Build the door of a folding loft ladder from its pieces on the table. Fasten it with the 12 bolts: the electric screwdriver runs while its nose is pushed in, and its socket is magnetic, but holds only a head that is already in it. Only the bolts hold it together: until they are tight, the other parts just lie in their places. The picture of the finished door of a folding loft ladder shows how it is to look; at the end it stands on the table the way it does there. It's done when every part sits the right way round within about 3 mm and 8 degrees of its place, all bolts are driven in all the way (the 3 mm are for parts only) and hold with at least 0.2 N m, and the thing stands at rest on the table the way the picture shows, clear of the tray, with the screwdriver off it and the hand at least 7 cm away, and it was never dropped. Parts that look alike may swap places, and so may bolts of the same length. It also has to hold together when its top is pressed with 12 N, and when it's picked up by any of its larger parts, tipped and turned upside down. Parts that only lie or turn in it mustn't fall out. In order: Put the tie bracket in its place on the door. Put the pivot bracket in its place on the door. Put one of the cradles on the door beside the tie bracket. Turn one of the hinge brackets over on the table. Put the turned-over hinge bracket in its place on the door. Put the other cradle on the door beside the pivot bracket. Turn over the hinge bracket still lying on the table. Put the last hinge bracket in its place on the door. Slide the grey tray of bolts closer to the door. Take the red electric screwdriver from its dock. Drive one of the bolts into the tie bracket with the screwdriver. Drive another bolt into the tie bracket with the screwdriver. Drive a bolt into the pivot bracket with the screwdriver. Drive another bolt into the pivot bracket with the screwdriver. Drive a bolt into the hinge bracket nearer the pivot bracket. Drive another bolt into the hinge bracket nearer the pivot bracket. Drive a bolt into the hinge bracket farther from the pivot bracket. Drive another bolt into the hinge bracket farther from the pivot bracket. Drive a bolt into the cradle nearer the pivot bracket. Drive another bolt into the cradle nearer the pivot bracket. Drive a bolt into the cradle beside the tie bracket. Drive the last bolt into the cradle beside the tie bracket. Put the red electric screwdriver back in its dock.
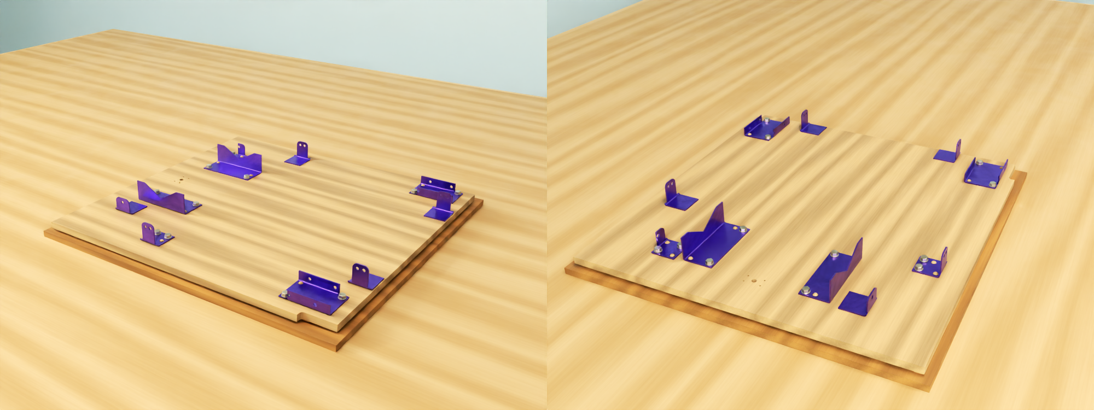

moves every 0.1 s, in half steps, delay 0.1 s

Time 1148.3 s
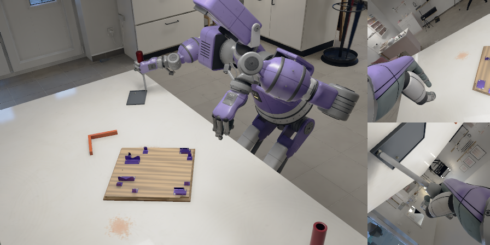C533 R420711715425500567434513426000t535564602i521541564m505540564r490538559e536676725 L519669486500600500567500574005t515468624i515438625m507456574r490459566e605651493

hold
Ri500507494
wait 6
Rm500507495
hold
Ri501506493
hold
hold
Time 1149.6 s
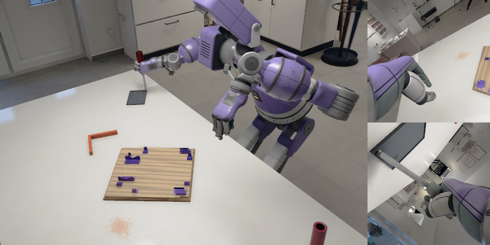C533 R420711715425500567434513426000t535564602i520541564m505540564r490538559e536676725 L519669486500600500567500574005t515468624i515438625m507456574r490459566e605651493

hold
Rr500502497
hold
hold
hold
hold
Rr499502497
hold
hold
hold
hold
Ri501507494
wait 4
Rr500503498
hold
hold
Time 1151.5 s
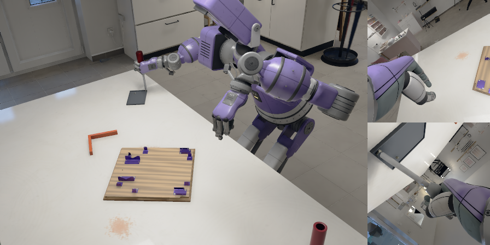C533 R420711715425500567434513426000t535564602i521541565m505540564r490538559e536676725 L519669486500600500567500574005t515468624i515438625m507456574r490459566e605651493

hold
hold
Rr500502497
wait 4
R500500498498500499500
R496500499497496497500
R488500494498492490500
R478502485506486480500i500506493e477474505
